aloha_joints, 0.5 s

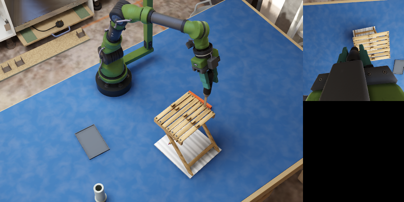R joints 0 14 28 72 -41 88 -6, 457 161 369, 39 5 -92, 15 -99 1, 33. Camera 1139 -574 1605, -48 33 -81, 57 82 0
[-0.008, 0.249, 0.491, 1.249, -0.714, 1.544, -0.112, 0.35]

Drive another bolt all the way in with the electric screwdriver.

[-0.005, 0.253, 0.491, 1.254, -0.710, 1.541, -0.111, 0.00]
